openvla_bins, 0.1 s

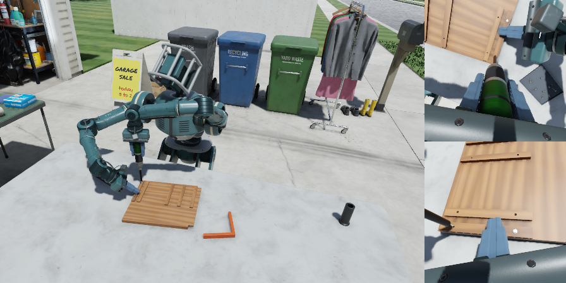R -362 235 1330, 67 57 47, 17 51 -85, 0. L -347 55 1308, -4 86 51, -100 -4 -1, 35. Base. Camera 930, 4 -86 -51

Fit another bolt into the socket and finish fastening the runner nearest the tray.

128 128 128 128 128 128 0 128 128 128 128 128 128 0 128 128 128
